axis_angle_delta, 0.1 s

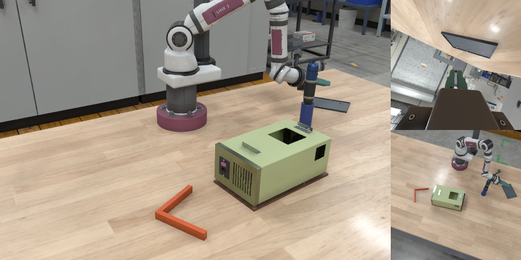R 152 497 96, -6 94 -33, -93 -17 -32, 6. Camera 1120 -579 583, -78 44 -44, 49 87 0

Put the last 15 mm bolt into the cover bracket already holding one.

position: -0.2 -0.7 2.8; rotation: 0.03 -0.83 0.56 9.8; gripper: 0.0
